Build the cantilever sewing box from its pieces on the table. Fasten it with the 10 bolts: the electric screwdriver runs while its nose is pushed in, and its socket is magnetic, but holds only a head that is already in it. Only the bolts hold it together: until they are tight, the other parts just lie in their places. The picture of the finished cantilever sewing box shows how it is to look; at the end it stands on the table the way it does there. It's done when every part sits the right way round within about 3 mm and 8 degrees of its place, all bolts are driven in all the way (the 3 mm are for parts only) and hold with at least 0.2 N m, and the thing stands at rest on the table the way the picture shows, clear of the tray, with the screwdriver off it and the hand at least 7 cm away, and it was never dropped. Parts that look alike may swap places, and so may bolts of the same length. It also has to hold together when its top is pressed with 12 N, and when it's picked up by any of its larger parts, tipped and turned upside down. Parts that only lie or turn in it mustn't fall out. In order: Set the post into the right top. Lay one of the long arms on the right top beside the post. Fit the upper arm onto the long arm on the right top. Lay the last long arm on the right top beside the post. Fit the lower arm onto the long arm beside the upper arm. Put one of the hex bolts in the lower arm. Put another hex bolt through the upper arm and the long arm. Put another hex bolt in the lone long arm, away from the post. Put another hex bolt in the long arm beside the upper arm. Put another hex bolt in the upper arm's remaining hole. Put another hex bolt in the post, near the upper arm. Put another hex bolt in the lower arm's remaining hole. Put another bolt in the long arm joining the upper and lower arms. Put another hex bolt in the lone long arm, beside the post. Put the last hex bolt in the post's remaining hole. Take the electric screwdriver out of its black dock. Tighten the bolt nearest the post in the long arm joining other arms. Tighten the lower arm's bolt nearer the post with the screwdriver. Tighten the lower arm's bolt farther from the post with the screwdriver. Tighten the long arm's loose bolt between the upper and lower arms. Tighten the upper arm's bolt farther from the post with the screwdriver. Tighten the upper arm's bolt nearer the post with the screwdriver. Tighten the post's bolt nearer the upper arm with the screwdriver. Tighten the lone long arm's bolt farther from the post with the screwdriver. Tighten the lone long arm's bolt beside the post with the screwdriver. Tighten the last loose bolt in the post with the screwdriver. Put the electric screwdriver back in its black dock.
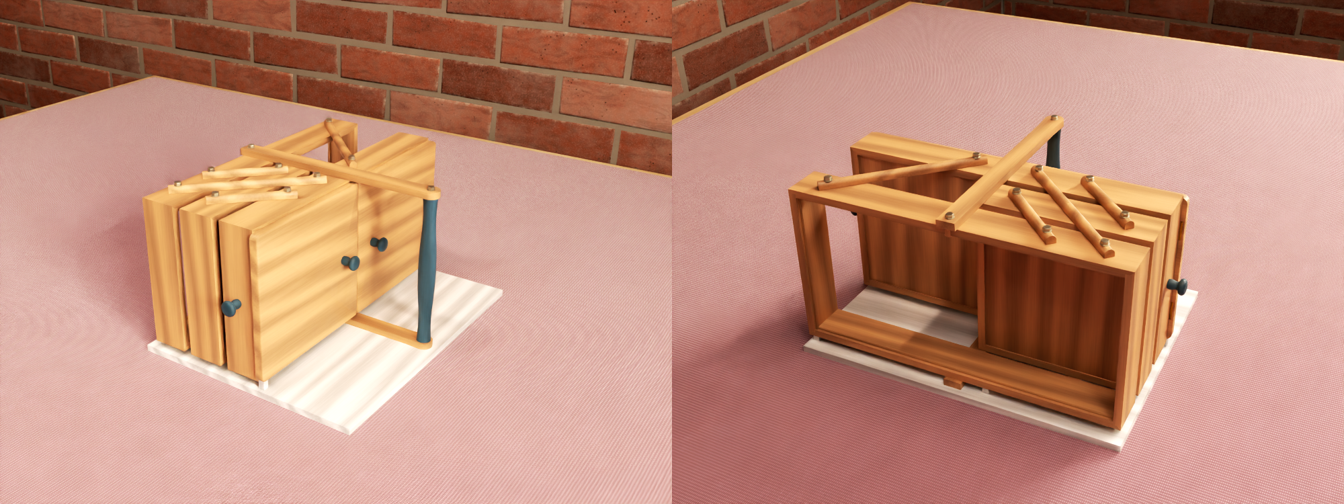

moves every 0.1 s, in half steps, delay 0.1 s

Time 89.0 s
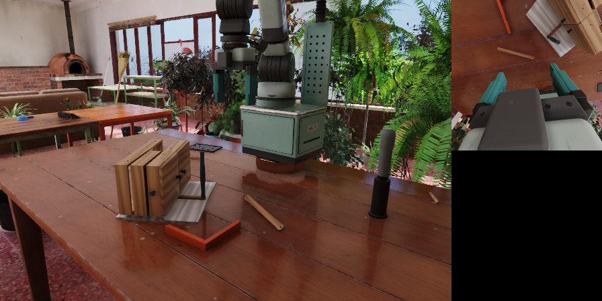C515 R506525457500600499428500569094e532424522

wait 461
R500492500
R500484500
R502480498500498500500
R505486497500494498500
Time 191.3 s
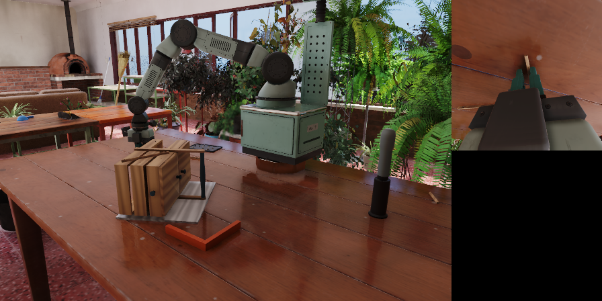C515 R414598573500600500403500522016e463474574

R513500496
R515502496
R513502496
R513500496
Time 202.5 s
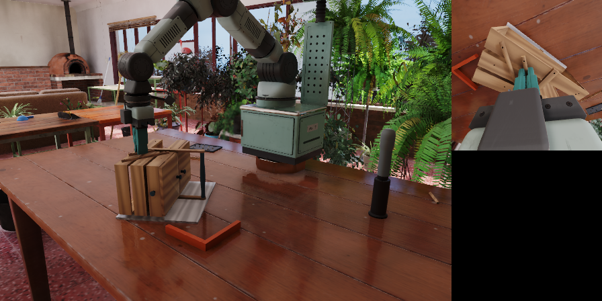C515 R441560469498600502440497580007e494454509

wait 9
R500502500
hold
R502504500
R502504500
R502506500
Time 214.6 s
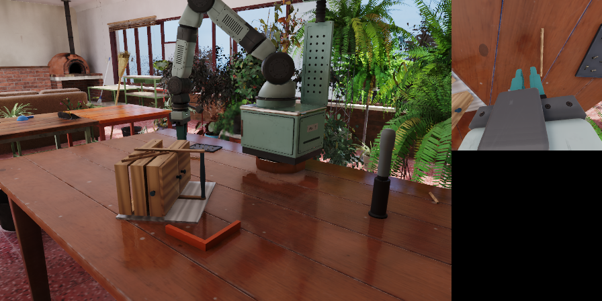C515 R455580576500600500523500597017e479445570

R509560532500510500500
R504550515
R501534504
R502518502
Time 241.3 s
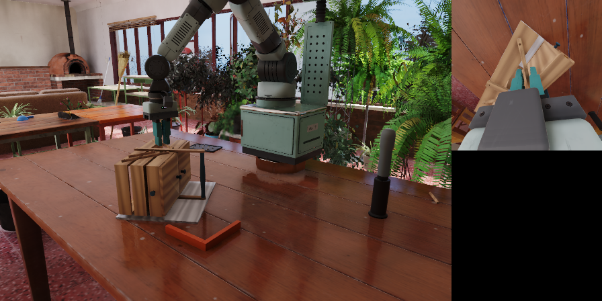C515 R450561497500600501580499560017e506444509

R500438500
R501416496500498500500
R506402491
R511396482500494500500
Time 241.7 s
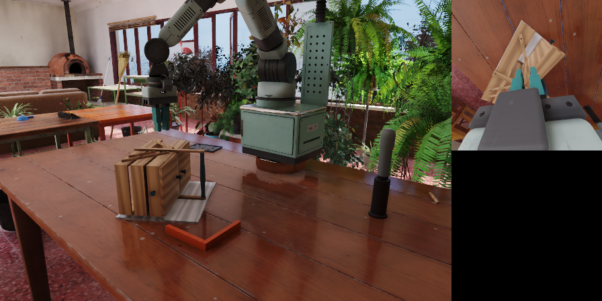C515 R451547497500600500580500560017e510438512

R517396468500490500500
R528406454500484498500
R536418441500480498500
R544430430500476500500
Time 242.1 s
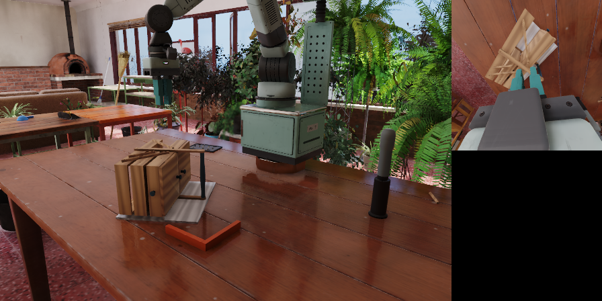C515 R455527490501600500574499567017e520430517

R553442423500474500500
R562454419500472500500
R568466418500472500500
R574474417500470500500
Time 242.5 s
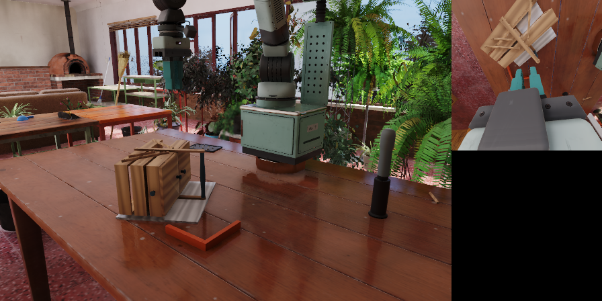C515 R465516476500600500563500578017e527427518

R578480421500470500500
R583486426500468500500
R586490429498468498500
R590494433498470498500
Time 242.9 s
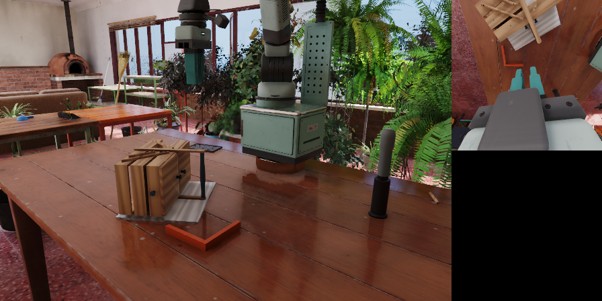C515 R483512459500600500542500591017e534427516

R591496436500470500500
R597498441500470500500
R598502445500470500500
R604504448500470500500
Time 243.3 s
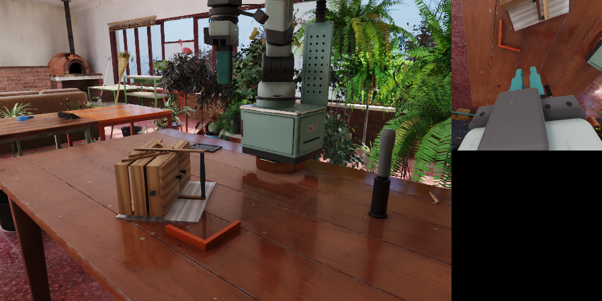C515 R502511446500600500522500598017e540427513

R603506454500472500500
R606508460498472498500
R603510466498472500500e538506490
R604510472500470500500
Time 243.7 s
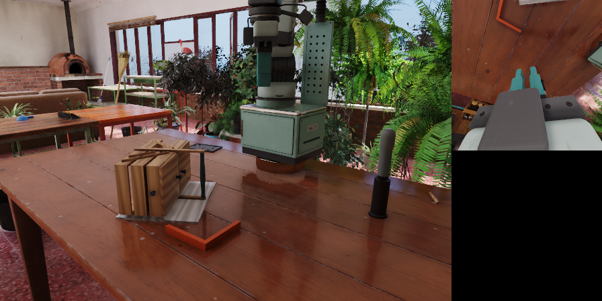C515 R524512437501600500501500600017e547428511

R607512475500470500500
R606514481500470500500
R610516485500472500500
R613518490500472498500
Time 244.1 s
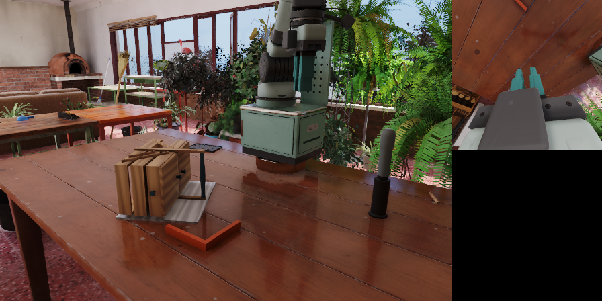C515 R546515433500600500480500598017e554430509

R610520496498472498500
R605520501498472500500
R607522505500472500500
R610524510500472500500
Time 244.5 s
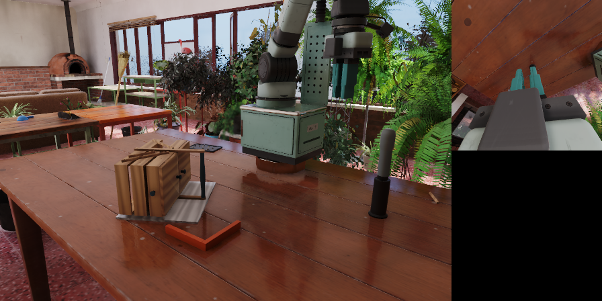C515 R568519432500600500461500592017e562431508

R607526515500472500500
R606526521500472500500
R610530524500472500500
R607530529500474500500
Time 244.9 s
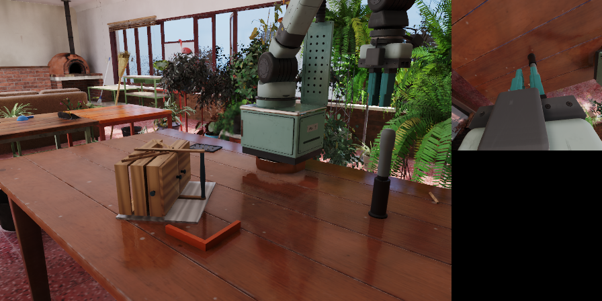C515 R590524436500600500444500583017e570433508

R600532530500474500500
R601536537500472498500
R595538538500474498500
R595540542500474500500
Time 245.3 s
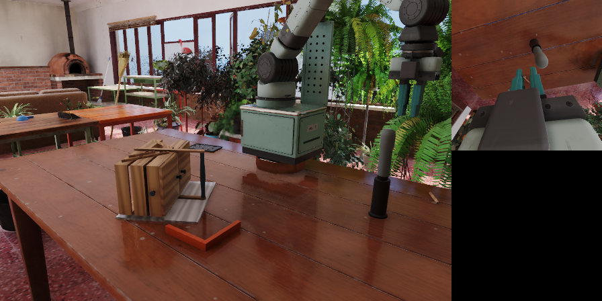C515 R611531443500600500429500570017e579436508

R594546548500474500500
R589548551500476500500
R586550554500476500500
R582554556500476500500
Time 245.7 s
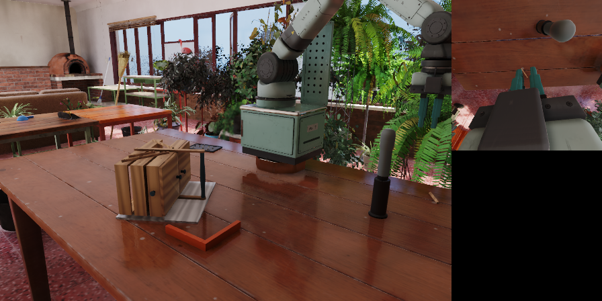C515 R630541452500600500418500557017e587440509

R576560557500476498500
R568566554500478498500e551530510
R566572555500478500500
R559578550500482500500
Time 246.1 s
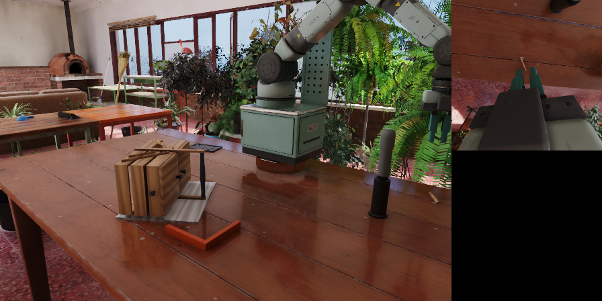C515 R645553464500600500409500542017e597446511

R550586544500484500500
R540596539500486500500
R530602529500490500500
R519602517500494498500
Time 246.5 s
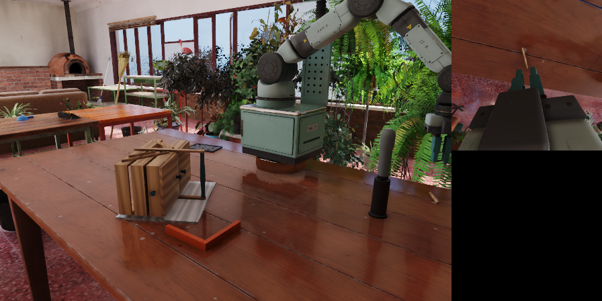C515 R655571473499600500405499532017e608456511

R511596510
R505580505
R502566502
R500550500498498500500
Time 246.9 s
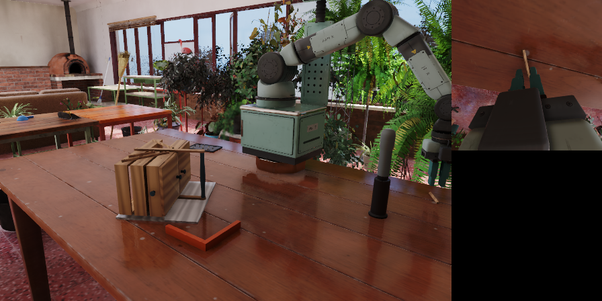C515 R657590475500600501405500530017e614469508

R500534498
R500518500
hold
hold
